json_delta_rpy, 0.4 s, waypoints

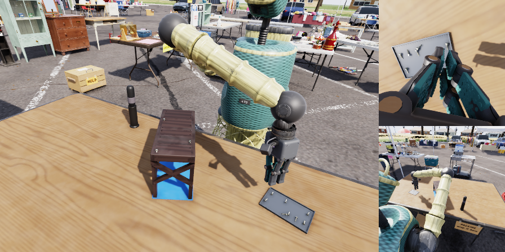R 706 216 103, 11 12 -99, -70 -69 -16, 6. Base. Camera 1244 162 564, -77 -36 -53, -45 89 5

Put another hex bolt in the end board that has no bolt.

{"arm": {"position": {"x": -4.6, "y": -58.1, "z": 40.0}, "rotation": {"roll": 9.0, "pitch": 15.2, "yaw": -27.3}, "grip": 0.05}}
